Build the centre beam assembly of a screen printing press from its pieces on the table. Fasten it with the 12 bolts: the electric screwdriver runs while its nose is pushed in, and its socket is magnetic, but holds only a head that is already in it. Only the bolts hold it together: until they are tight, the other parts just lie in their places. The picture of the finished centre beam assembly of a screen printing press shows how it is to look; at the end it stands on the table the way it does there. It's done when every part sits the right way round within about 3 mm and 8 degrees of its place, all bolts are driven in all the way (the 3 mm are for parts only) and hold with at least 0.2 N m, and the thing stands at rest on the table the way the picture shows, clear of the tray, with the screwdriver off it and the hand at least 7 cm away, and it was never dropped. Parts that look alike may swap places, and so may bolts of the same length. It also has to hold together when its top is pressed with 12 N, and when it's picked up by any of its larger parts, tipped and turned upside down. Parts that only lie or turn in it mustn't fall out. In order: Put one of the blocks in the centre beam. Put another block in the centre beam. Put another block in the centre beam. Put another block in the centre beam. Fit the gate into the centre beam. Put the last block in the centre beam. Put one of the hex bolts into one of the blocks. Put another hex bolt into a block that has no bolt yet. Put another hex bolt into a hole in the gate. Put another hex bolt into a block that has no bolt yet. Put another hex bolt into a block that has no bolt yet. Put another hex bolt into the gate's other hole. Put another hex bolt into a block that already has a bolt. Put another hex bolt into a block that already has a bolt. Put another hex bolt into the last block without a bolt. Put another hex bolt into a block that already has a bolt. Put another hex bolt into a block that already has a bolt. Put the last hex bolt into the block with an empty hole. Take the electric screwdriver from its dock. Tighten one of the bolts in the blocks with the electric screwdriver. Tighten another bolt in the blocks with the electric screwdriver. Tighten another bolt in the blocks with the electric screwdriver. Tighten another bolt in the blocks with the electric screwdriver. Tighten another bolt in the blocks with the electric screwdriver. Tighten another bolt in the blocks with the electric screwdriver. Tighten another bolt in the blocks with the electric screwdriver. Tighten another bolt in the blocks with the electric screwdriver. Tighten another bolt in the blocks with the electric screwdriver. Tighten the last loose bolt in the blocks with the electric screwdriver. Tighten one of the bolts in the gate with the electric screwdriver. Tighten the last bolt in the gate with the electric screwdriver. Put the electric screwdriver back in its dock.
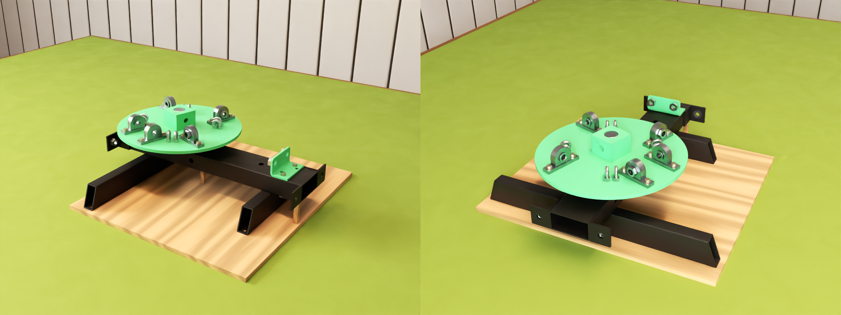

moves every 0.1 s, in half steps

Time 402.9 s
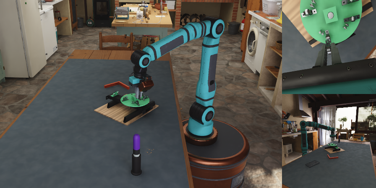C526 R498680617495600506583500555012

R461500637502496501500
R464504634502496501500
R468512626
R471520611502498501500
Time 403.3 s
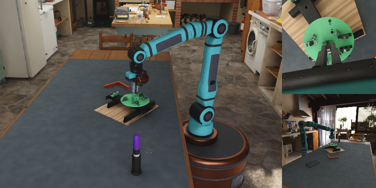C526 R492681638495600506582501557012

R475528585502498501500
R482536558
R490534532
R496526517
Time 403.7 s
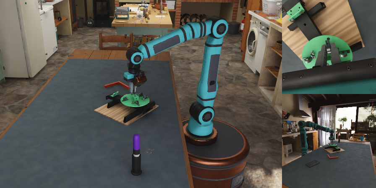C526 R489687648495600507582500558012

hold
R502504504
R502500501
hold
hold
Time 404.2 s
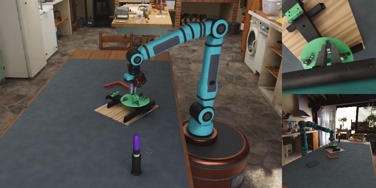C526 R489688648495600507582500558012

R503498500
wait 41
R502500501
R503504502
R503506502
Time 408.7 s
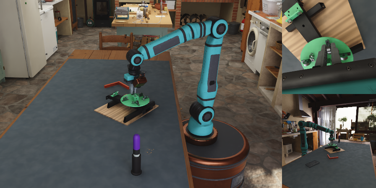C526 R489689648495600507582500558012

R502504501
R502502501
R500502500
R502502501
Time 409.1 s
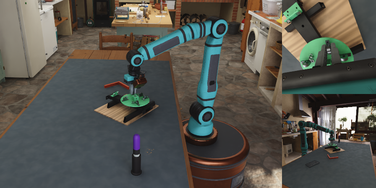C526 R489690648495600507582500558012

R503502500
R504502501
R503502500
R502502501
